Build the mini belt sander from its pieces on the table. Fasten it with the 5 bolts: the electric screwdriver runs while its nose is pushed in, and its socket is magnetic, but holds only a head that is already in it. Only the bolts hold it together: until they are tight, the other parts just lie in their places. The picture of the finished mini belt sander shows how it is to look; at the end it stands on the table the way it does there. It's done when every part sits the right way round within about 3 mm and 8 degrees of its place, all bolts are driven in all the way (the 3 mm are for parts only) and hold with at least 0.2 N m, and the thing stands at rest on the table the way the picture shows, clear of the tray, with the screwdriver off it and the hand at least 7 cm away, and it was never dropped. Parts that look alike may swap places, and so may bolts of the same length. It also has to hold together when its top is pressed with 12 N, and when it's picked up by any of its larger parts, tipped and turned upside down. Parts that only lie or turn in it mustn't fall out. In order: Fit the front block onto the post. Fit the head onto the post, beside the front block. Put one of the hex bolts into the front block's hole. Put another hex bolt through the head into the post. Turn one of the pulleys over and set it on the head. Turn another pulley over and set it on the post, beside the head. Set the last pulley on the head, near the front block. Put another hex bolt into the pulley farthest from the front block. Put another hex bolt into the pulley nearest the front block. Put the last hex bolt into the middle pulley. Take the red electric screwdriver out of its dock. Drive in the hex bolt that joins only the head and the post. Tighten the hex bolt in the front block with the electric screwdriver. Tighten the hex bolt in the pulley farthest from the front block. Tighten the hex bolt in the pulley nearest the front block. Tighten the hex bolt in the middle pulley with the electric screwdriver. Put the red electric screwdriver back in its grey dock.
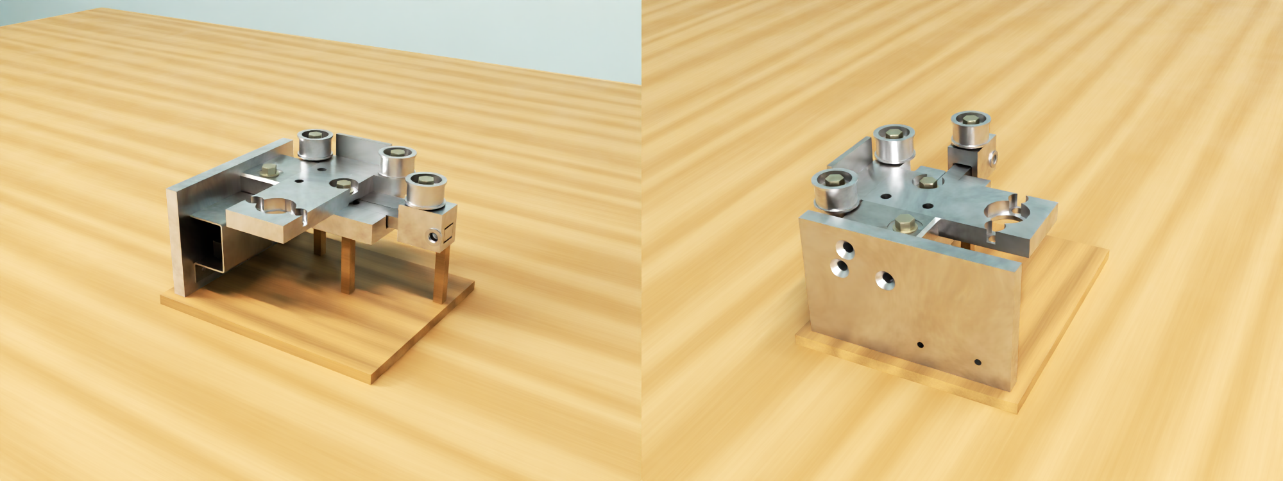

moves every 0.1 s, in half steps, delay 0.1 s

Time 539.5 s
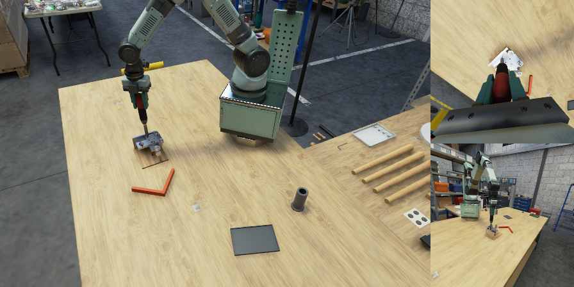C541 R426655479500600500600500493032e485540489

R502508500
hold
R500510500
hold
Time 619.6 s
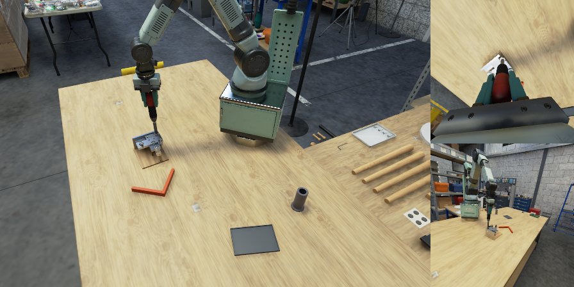C541 R436654483500600503600500502031e489536495

hold
hold
hold
hold
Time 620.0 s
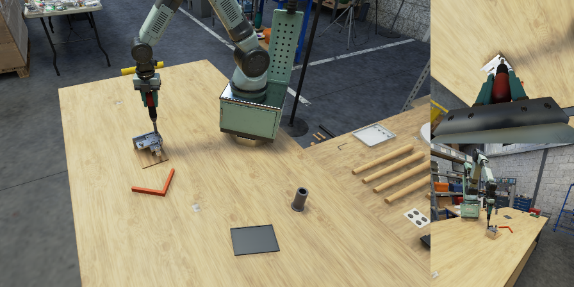C541 R436654483500600503600500502031e489536495

hold
hold
hold
hold
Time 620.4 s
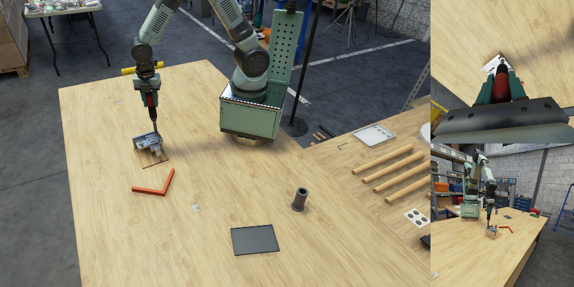C541 R436654483500600503600500502031e489536495

hold
hold
hold
hold
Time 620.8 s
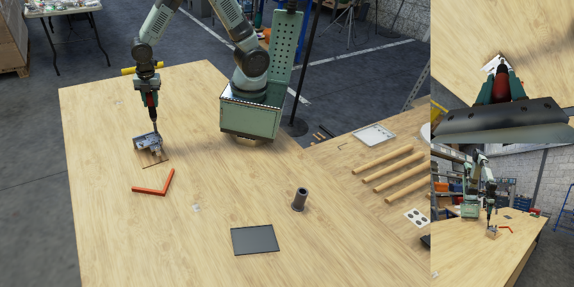C541 R436654483500600503600500502031e489536495

hold
hold
hold
R500508500500496502500
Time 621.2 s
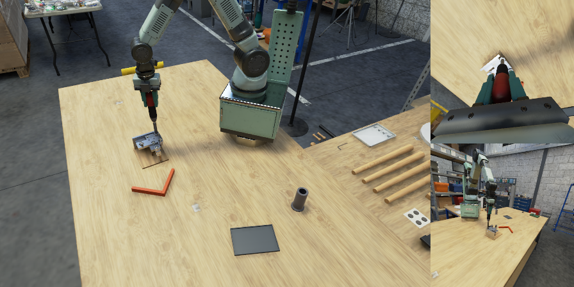C541 R436654483500600503600500502031e489536495

R500498500500494502500
R500462500
R501432494500498500500
R512434474500500500500
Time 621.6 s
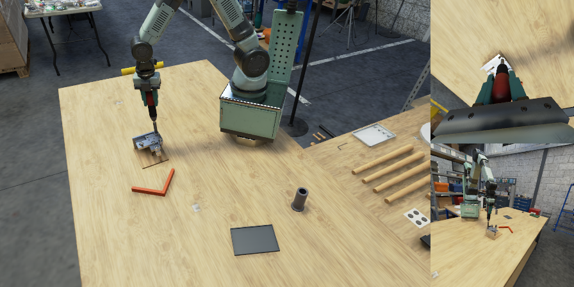C541 R436650483499600503600501505031e494533497

R524460453500502500500
R534486441500504500500
R535502443500504500500
R525514459
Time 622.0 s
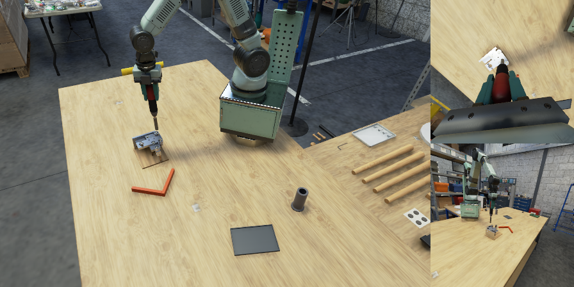C541 R441643473500600503600500503031e499531494

R514518477
R505512491
hold
hold
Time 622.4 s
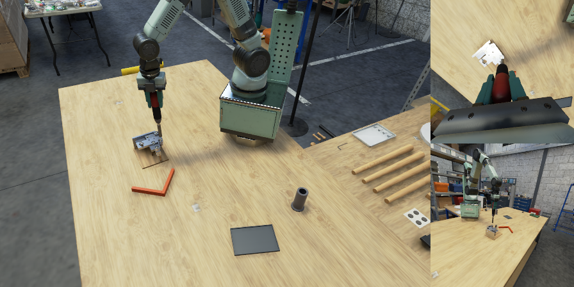C541 R443646469500600503600500502031e498532492

R500498500
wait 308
R499502504500494500500
R496510511500484500500
R494516513500476500500
R497516507500476500500
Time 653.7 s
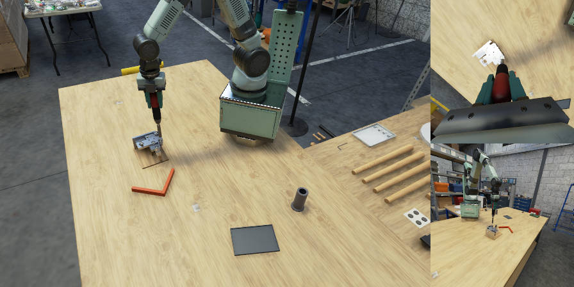C541 R443647470499600503600500510031e497533493

R500512502500484500500
R500508500500492500500
R500504500
R500504500
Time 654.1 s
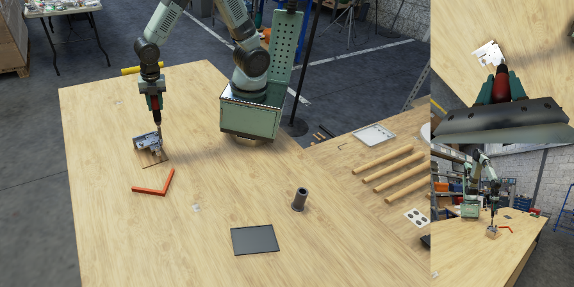C541 R443650471499600503598500520031e495533493

R500502498
R497500496
R497498492
R497498492
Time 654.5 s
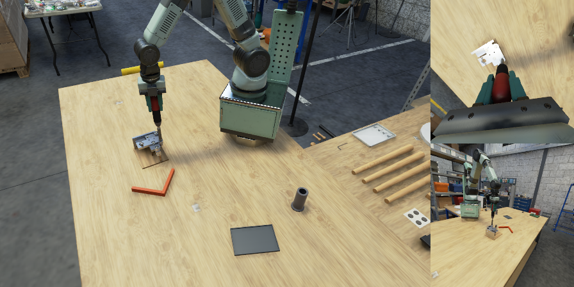C541 R442651470499600503598500520031e495534492

hold
R500500498
hold
hold
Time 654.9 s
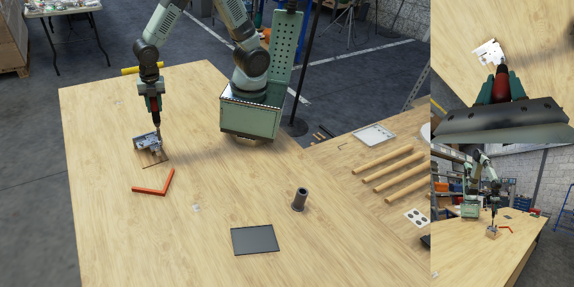C541 R442651469499600503598501520031e494534492

hold
hold
hold
hold
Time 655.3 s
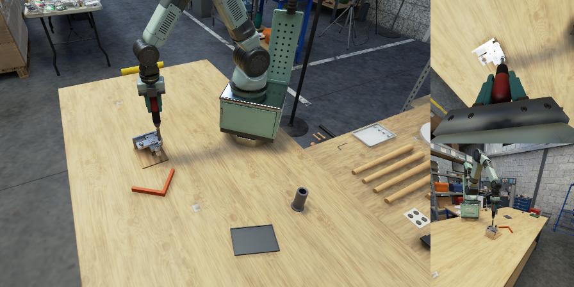C541 R442651469499600503598501520031e494534492

hold
hold
hold
hold
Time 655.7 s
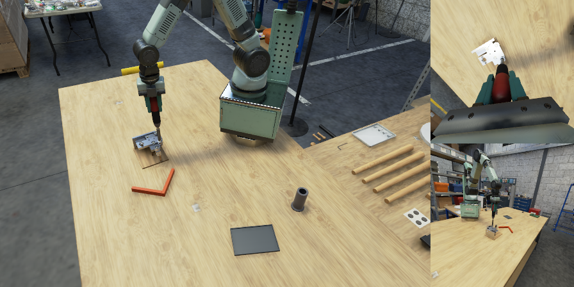C541 R442651469499600503598501520031e494534492

hold
hold
hold
hold
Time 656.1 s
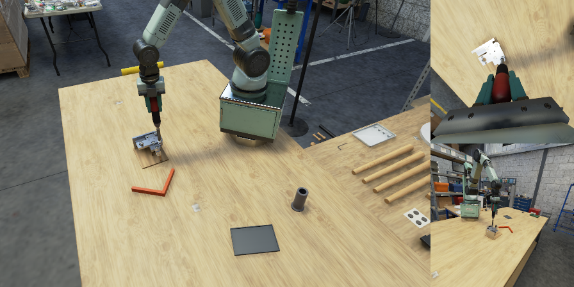C541 R442651469499600503598501520031e494534492

hold
hold
hold
hold
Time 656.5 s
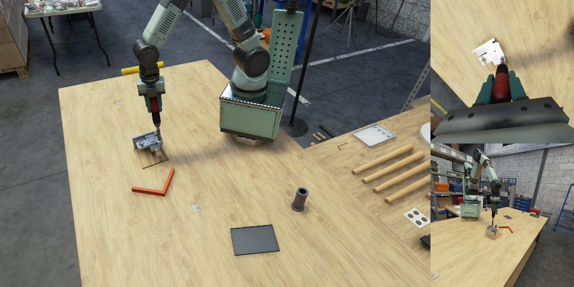C541 R442651469499600503598501520031e494534492

hold
hold
hold
hold
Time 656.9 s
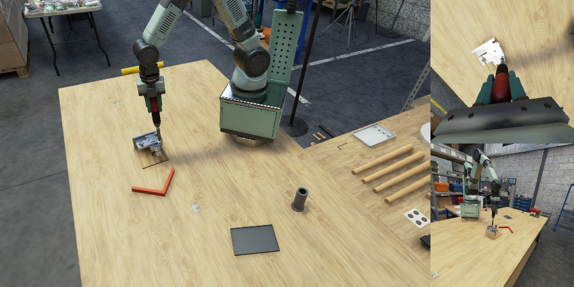C541 R442651469499600503598501520031e494534492

hold
hold
hold
hold
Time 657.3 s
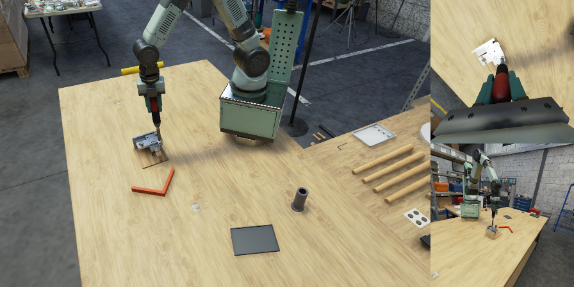C541 R442651469499600503598501520031e494534492

hold
hold
hold
R500498500500500498500
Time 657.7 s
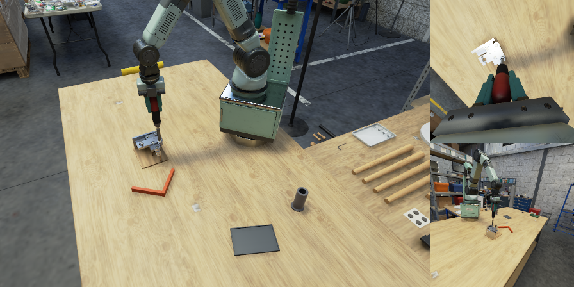C541 R442651469499600503598501520031e494534492

hold
hold
hold
hold
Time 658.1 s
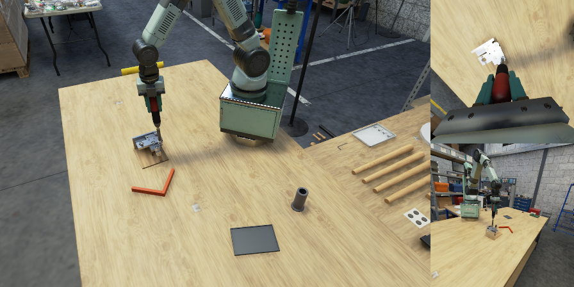C541 R442651469500600502598500520031e494534492

hold
hold
hold
hold
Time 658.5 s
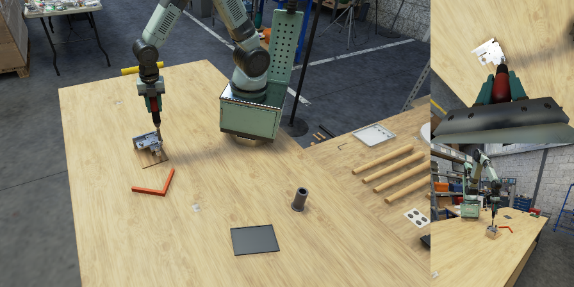C541 R442651469500600502598500520031e494534492

hold
hold
hold
hold
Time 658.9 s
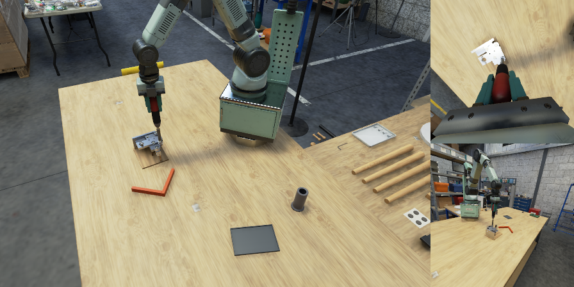C541 R442651469500600502598500520031e494534492

hold
hold
hold
hold
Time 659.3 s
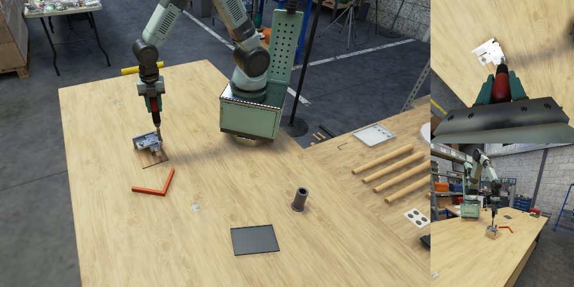C541 R442651469500600502598500520031e494534492

hold
hold
hold
hold
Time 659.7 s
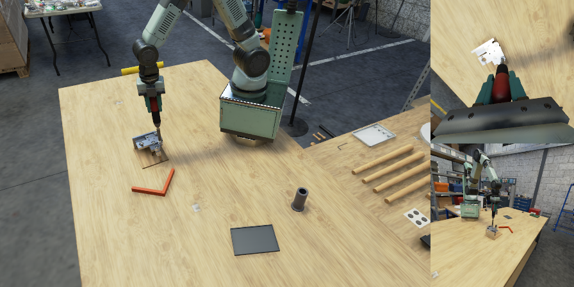C541 R442651469500600502598500520031e494534492

hold
hold
hold
hold
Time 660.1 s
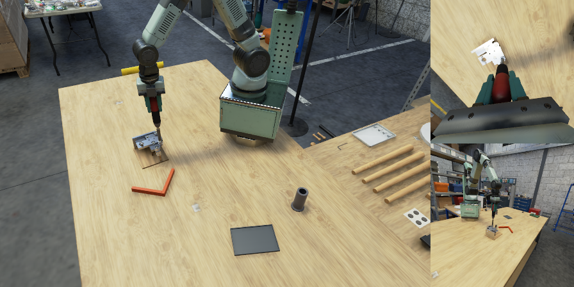C541 R442651469500600502598500520031e494534492

hold
hold
hold
hold
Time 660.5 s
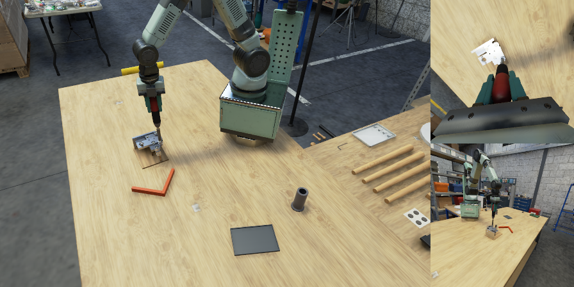C541 R442651469500600502598500520031e494534492

hold
hold
hold
hold
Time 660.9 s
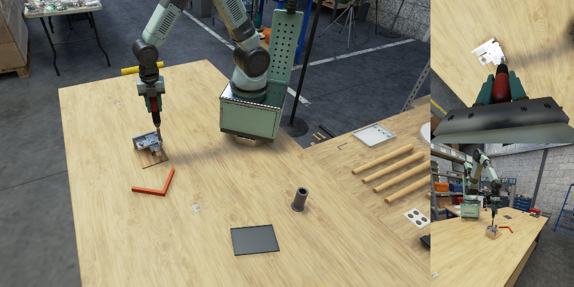C541 R442651469500600502598500520031e494534492

hold
hold
hold
hold
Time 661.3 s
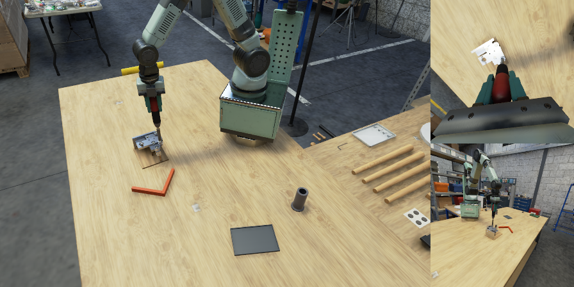C541 R442651469500600502598500520031e494534492

hold
hold
hold
hold
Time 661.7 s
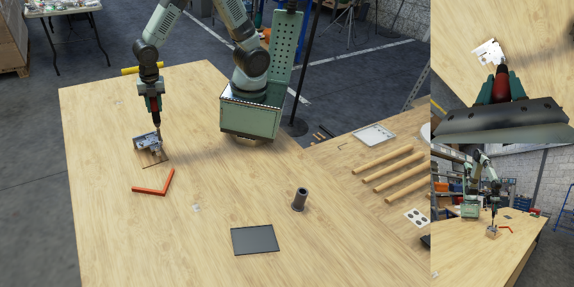C541 R442651469500600502598500520031e494534492

hold
hold
hold
hold
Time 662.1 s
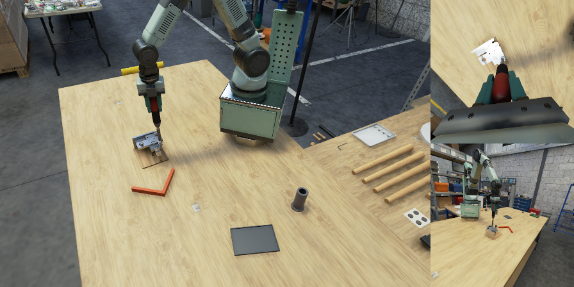C541 R442651469500600502598500520031e494534492

hold
hold
hold
hold
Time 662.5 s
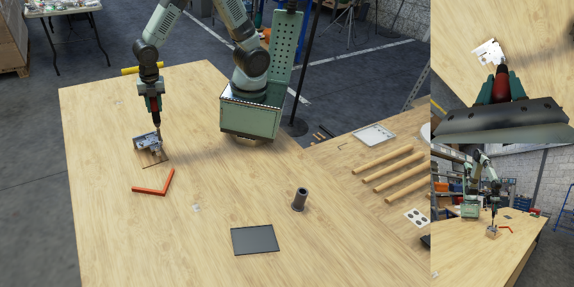C541 R442651469500600502598500520031e494534492

hold
hold
hold
hold
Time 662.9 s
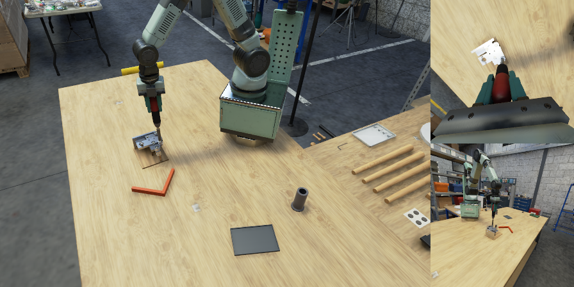C541 R442651469500600502598500520031e494534492

hold
hold
hold
hold
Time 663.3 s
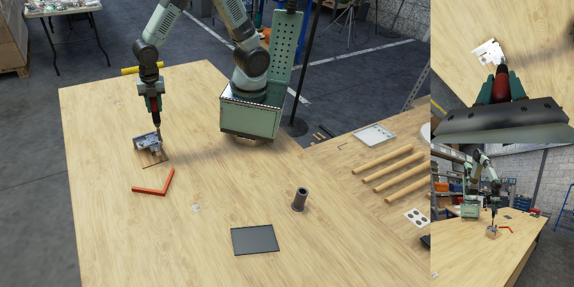C541 R442651469500600502598500520031e494534492

hold
hold
hold
hold
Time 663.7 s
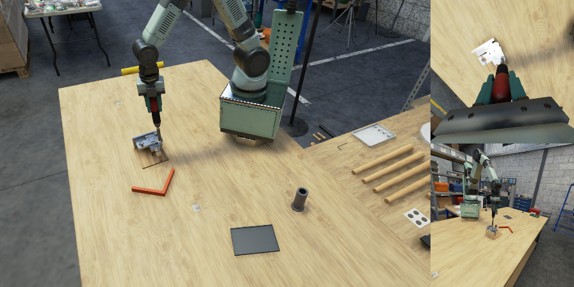C541 R442651469500600502598500520031e494534492

hold
hold
hold
hold
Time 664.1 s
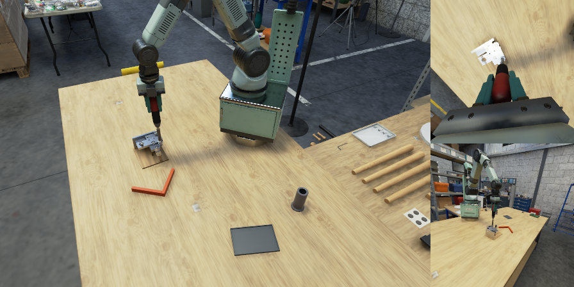C541 R442651469500600502598500520031e494534492

hold
hold
hold
hold
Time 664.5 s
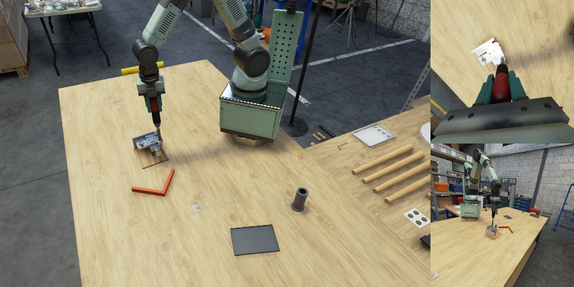C541 R442651469500600502598500520031e494534492

hold
hold
hold
hold
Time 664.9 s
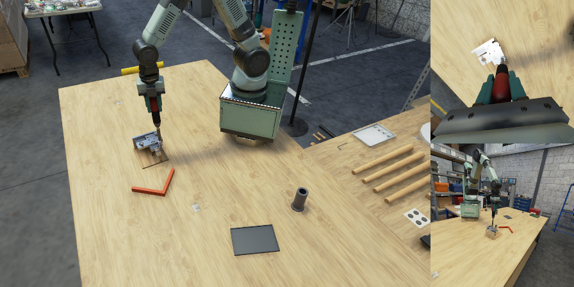C541 R442651469500600502598500520031e494534492

hold
hold
hold
hold
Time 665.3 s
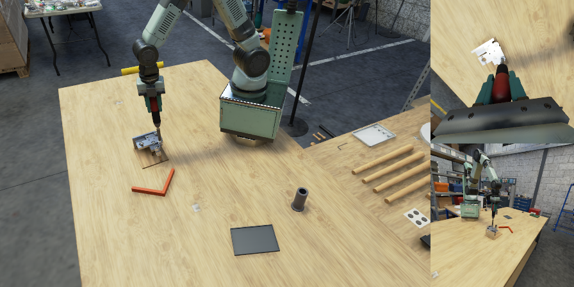C541 R442651469500600502598500520031e494534492

hold
hold
hold
hold
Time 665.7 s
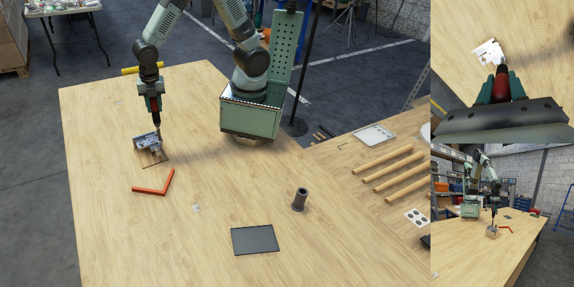C541 R442651469500600502598500520031e494534492

hold
hold
hold
hold
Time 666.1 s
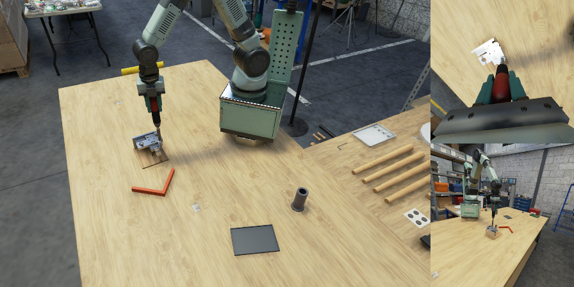C541 R442651469500600502598500520031e494534492

hold
hold
hold
hold
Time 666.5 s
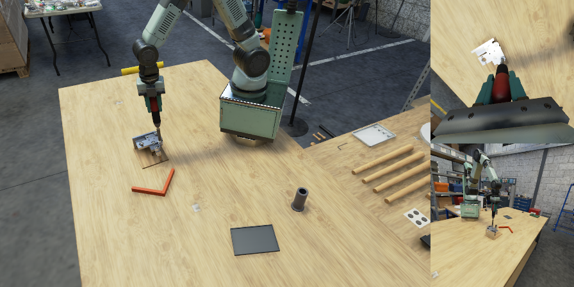C541 R442651469500600502598500520031e494534492

hold
R500494500
R500488500
R504480497
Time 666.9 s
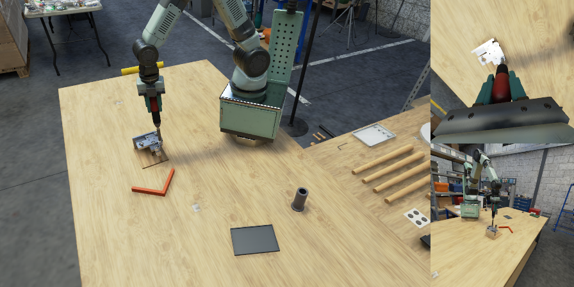C541 R442650469500600502598500520031e495534492

R506476497
R505482495
R502490498
hold
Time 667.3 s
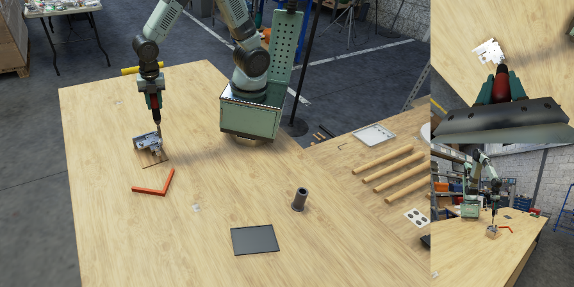C541 R443647469500600502598500520031e497532493

hold
hold
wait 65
R498502500
R494508503498504500500
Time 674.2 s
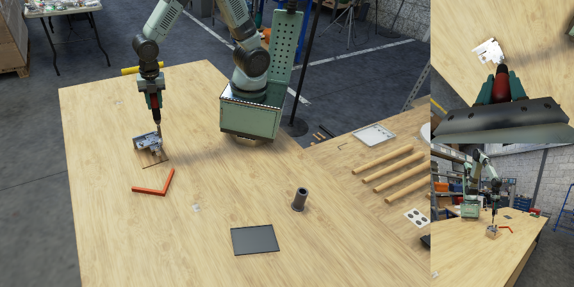C541 R443647469500600502598500520031e497533493

R492514503500508500500
R494514503500508500500
R498508498
R500506500500502500500
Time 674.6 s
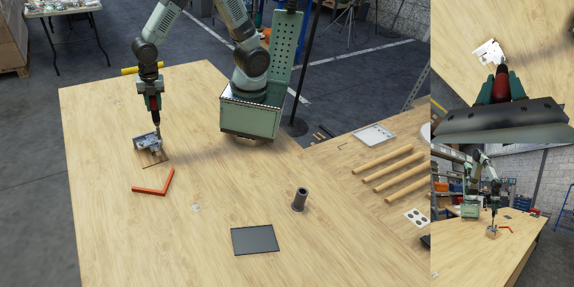C541 R442650469500600502599500515031e495534492

R500506500
R500506500
R500504500
R503500504
